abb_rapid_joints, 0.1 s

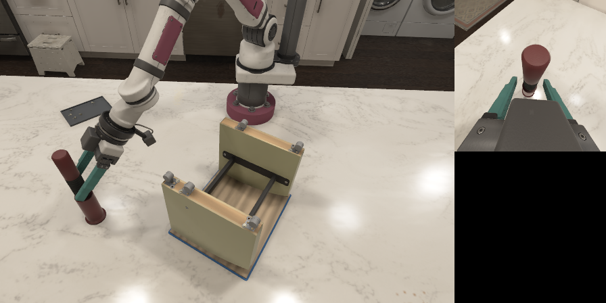R joints 35 43 92 -76 22 86, 442 -395 131, 31 -59 -75, -89 -46 0, 56. Camera 796 -96 610, -69 2 -72, -1 100 4
MoveAbsJ [34.5,42.8,92.4,-76.4,22.0,85.8], vmax, fine, tool0;
g_MoveTo 56.4;

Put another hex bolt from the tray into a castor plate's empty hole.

MoveAbsJ [33.3,38.5,96.2,-74.8,23.2,84.4], vmax, fine, tool0;
